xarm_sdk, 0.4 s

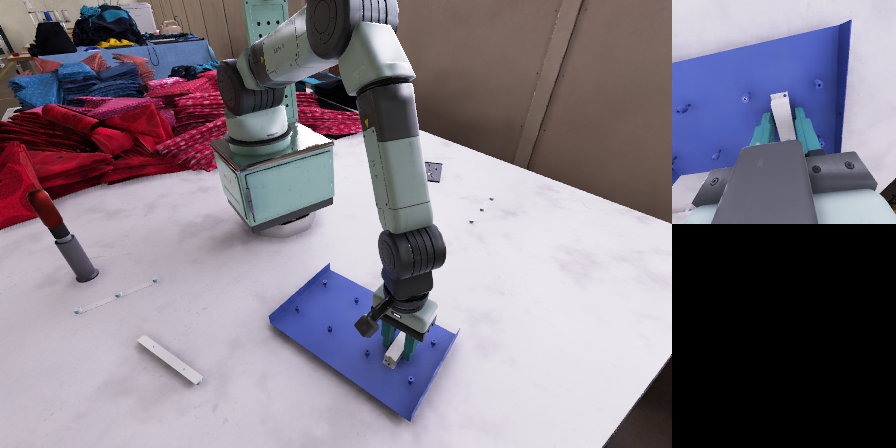R 527 -26 28, 0 1 -100, 95 31 0, 32. Camera 772 -308 553, -69 44 -58, 56 83 -3
arm.set_servo_cartesian([527.2, -25.9, 28.4, 179.8, -0.8, 108.3])
arm.set_gripper_position(290)

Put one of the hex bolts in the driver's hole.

arm.set_servo_cartesian([528.1, -26.4, 32.3, 179.8, -0.7, 108.3])
arm.set_gripper_position(327)
